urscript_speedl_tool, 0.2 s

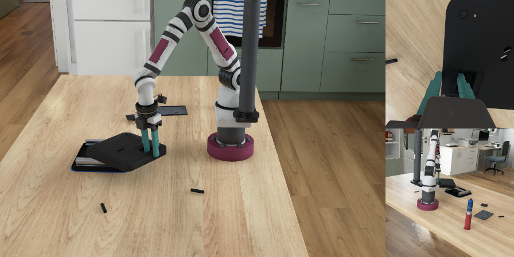R -125 793 1594, 7 99 8, -79 0 62, 29. Camera 893, 0 41 91, 100 -1 0

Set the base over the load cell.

speedl(in_tool([-0.045, 0.091, 0.009, -0.03, 0.02, -0.29]), a=5)
rq_move(255)
